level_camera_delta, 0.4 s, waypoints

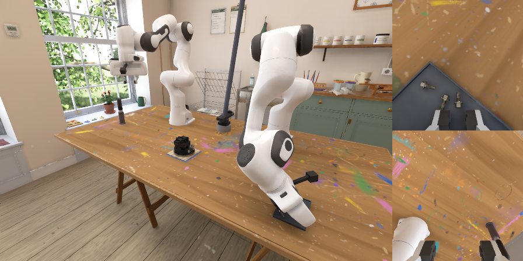R -376 142 1105, 0 100 0, -100 0 -2, 47. L 338 459 485, 71 71 5, 7 0 -100, 16. Camera 1252, 0 37 93, 100 0 0

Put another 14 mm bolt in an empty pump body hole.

R500500500 L502513500500500500500
